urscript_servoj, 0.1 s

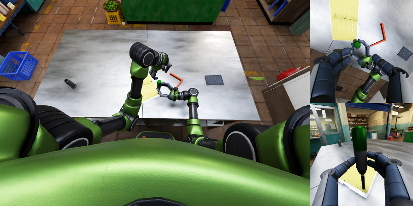R joints 3 -3 86 88 -104 -7, 482 -10 884, 49 87 0, 87 -49 0, 23, tips 0 -21 145, 12 20 146, -12 19 146. L joints -25 16 131 22 -101 156, 479 -9 1050, 18 -8 -98, 49 -85 16, 50, tips 0 34 145, 12 -33 146, -12 -33 146. Torso joints 597. Base. Camera 88 3 1577, 36 2 -93, 6 -100 0
servoj([0.0518, -0.0506, 1.4993, 1.5404, -1.8080, -0.1297]) # right
rq_move(209) # right
set_thumb([0.000, -0.021, 0.145]) # right
set_index([0.012, 0.020, 0.146]) # right
set_middle([-0.012, 0.019, 0.146]) # right
servoj([-0.4372, 0.2809, 2.2941, 0.3762, -1.7581, 2.7305]) # left
rq_move(154) # left
set_thumb([0.000, 0.034, 0.145]) # left
set_index([0.012, -0.033, 0.146]) # left
set_middle([-0.012, -0.033, 0.146]) # left
set_torso([0.597])
set_base([0.000, 0.000, 0.0000])

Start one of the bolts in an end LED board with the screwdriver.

servoj([0.0506, -0.0528, 1.4958, 1.5354, -1.8058, -0.1305]) # right
rq_move(239) # right
set_thumb([0.000, 0.000, 0.136]) # right
set_index([0.012, 0.003, 0.140]) # right
set_middle([-0.012, 0.002, 0.139]) # right
servoj([-0.4366, 0.2822, 2.2931, 0.3768, -1.7587, 2.7307]) # left
set_base([0.000, 0.000, 0.0007])
